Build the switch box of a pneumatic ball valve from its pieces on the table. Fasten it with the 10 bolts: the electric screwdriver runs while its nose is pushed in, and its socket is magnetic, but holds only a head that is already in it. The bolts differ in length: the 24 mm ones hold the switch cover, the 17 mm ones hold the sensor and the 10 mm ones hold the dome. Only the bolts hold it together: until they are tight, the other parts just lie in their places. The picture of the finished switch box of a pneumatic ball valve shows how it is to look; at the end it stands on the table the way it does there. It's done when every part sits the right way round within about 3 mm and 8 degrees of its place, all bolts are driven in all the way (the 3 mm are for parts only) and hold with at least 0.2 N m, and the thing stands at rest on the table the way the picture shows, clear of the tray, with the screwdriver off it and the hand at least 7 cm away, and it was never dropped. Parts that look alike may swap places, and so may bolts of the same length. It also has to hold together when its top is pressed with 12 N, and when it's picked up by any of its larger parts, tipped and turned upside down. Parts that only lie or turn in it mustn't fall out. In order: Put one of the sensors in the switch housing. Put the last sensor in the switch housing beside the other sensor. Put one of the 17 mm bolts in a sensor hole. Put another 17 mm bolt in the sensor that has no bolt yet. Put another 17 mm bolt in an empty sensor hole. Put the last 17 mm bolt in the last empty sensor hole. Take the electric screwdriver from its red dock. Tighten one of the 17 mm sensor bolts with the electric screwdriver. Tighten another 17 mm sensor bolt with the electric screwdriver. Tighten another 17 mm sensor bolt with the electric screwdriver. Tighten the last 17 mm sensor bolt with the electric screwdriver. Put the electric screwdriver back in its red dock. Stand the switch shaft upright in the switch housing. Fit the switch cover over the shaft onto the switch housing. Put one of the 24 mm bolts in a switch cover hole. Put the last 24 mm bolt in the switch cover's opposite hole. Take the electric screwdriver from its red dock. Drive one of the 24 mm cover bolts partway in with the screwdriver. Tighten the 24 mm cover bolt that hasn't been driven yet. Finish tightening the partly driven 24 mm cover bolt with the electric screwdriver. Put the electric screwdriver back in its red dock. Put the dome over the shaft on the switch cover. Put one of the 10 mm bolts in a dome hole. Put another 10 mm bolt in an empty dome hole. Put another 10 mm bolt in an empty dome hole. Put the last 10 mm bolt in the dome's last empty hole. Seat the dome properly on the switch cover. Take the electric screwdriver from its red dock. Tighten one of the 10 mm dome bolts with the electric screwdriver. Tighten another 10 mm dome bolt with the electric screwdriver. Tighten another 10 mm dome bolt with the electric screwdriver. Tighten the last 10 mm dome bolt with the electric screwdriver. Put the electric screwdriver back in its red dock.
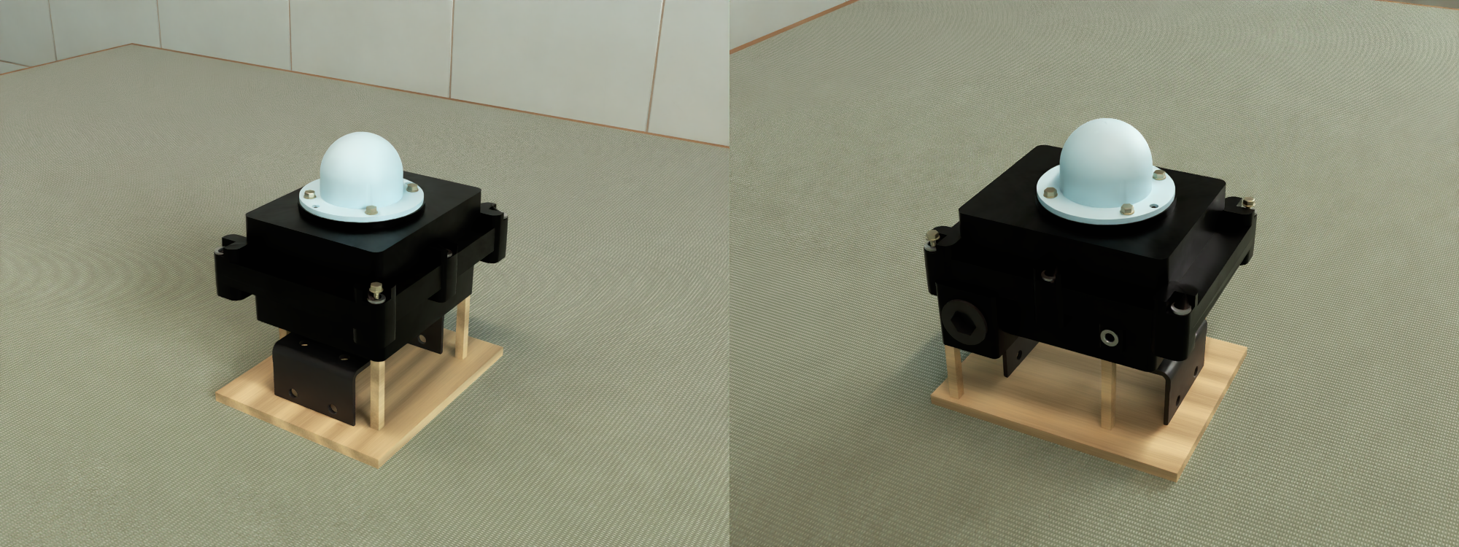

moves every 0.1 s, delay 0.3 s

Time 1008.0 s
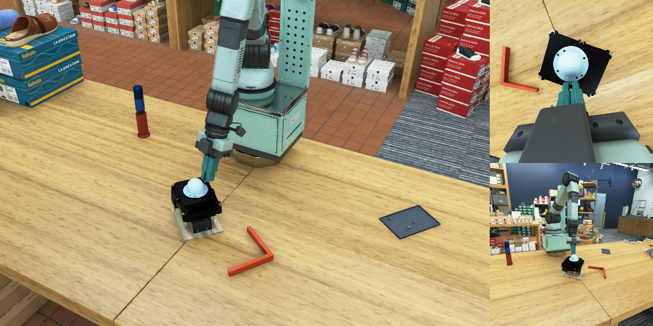C535 R471714531478594474423500564006e498581564

hold
hold
hold
hold
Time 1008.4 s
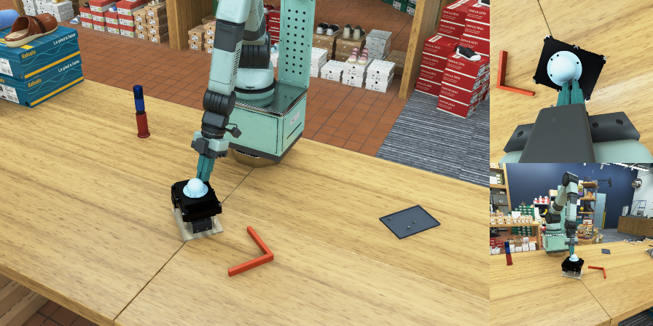C535 R469715532477593472423500564006e498581563

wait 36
R501500500
R502500500
R502501500
hold
hold
hold
R500501500
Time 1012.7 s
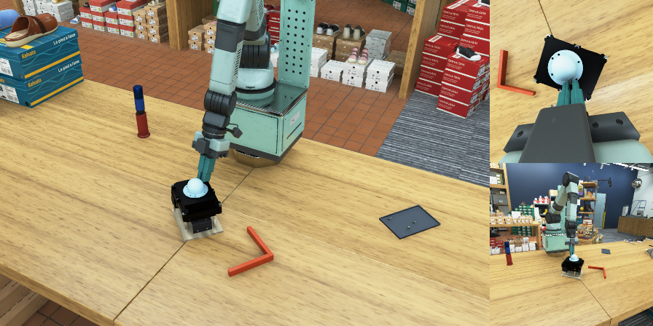C535 R470715532477593472423500564006e499581563

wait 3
R500501500
hold
R500501500
R500501500
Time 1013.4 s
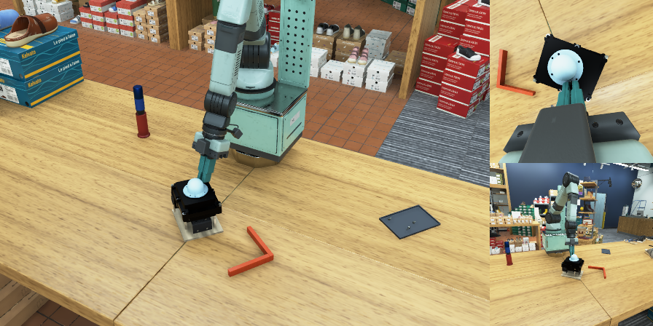C535 R470715532477593472423500564006e499582562

R500502500
hold
R500501500
R500502500
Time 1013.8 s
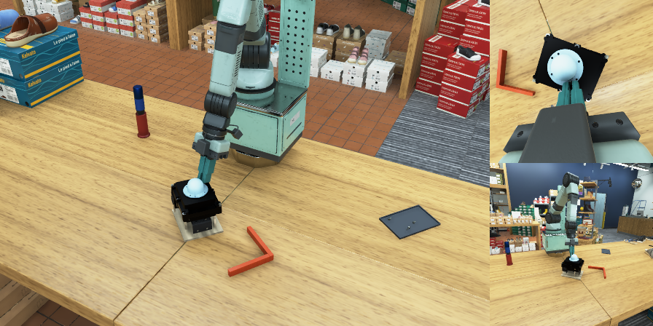C535 R470716532477593472423500564006e498582562

hold
R500501500
hold
hold
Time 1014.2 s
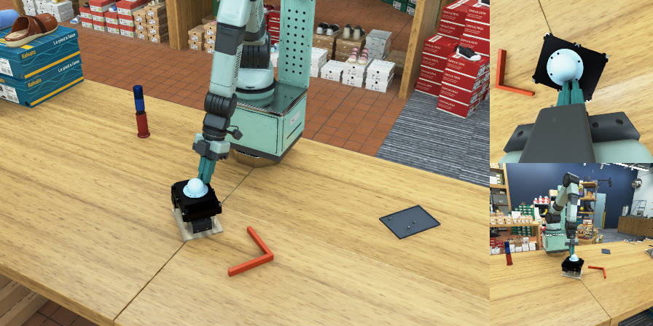C535 R470717532477593472423500564006e498583561

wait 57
R500500500500500500514
R500500500500500500504
hold
hold
hold
R500498500
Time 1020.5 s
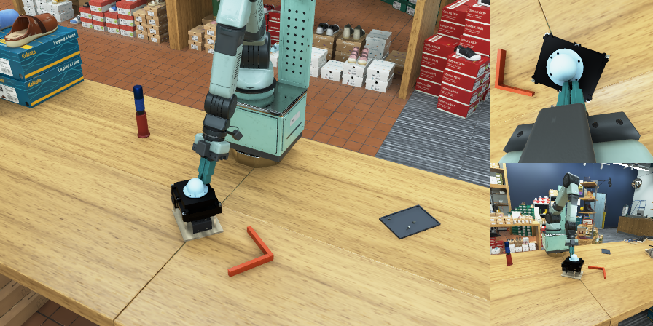C535 R470717532477593472423500564011e498583561

R500495500
R501491500
R503488500501500499500
R510489498502500498500
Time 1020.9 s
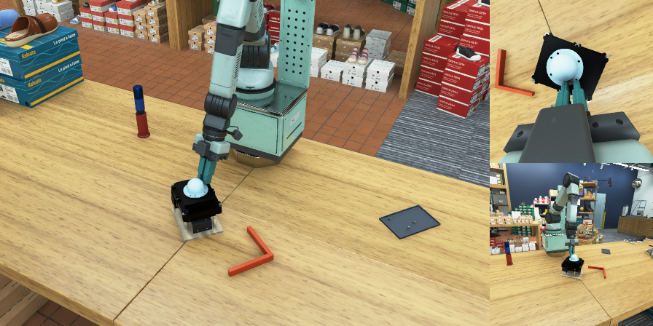C535 R470717532477593472423500564010e498583561

R519492496504501497500
R531499495507501495500
R540505493509501493514
R547510492510501491500
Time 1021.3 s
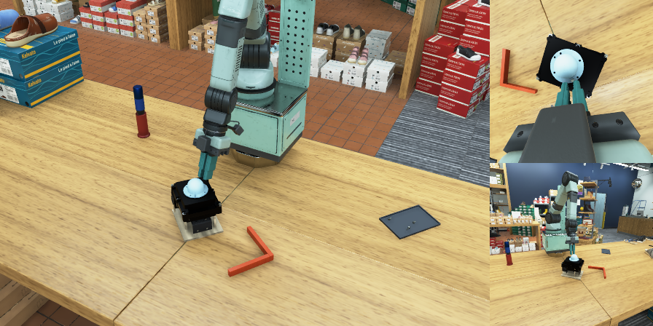C535 R472712531479594474423500564010e500579565

R549512492511501490500
R553513492511501490500
R554513492511501490500
R553512494511501490500
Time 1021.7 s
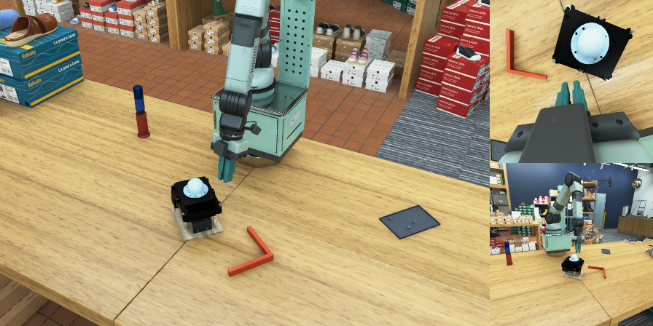C535 R491714528489599488424500565022e509581563

R554511494511501490500
R552511495511501490500
R553511495511501490500
R553510495510502490500
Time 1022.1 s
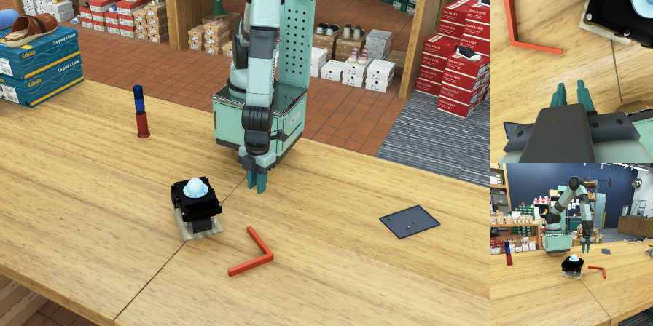C535 R514720525503600505425500566024e515588556

R554510495510502490500
R554510496510501490500
R553511496510501490500
R552511496509501490500
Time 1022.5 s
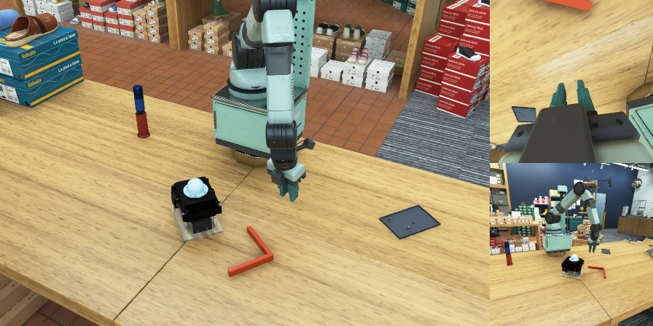C535 R537724523518596520426499568024e519597548

R552511496509501490500
R553511497510502490500
R554510498510502490500
R556509499510501490500
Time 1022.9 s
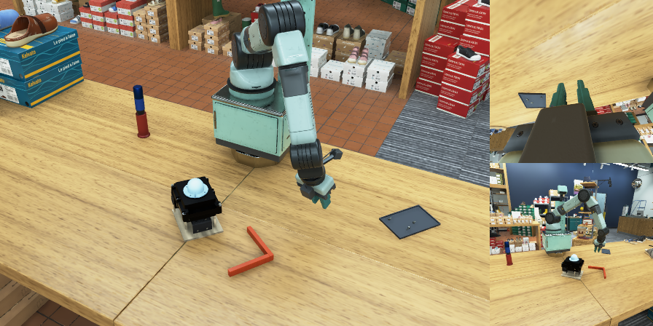C535 R560729521531589534427500569024e524610541

R556509500510501490500
R555508501509501490500
R554508501509502489500
R555508502510502489500
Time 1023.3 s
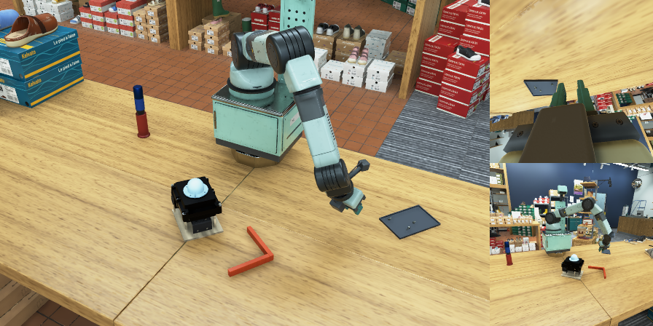C535 R584733521544577546428499570024e531627536

R554509502509502490500
R550508502508502491500
R543507501507501492500
R531505501505501494500
